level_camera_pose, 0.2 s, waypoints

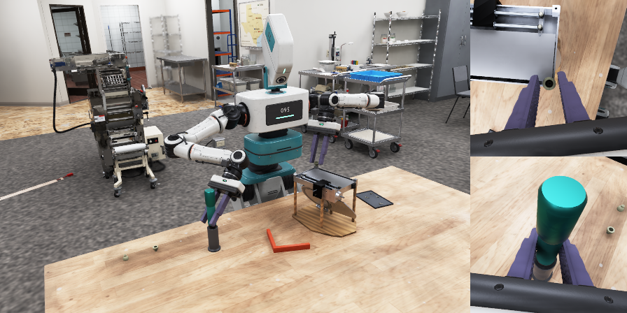R -126 643 1130, -47 64 -61, -79 1 61, 30. L 313 553 1428, -24 93 -29, -77 0 64, 29. Base. Camera 768, -2 34 94, 100 5 0
R468661533453564439421501561030 L578638607476593471423500564029 B500500500

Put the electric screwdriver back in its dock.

R469661533454564438420500560050
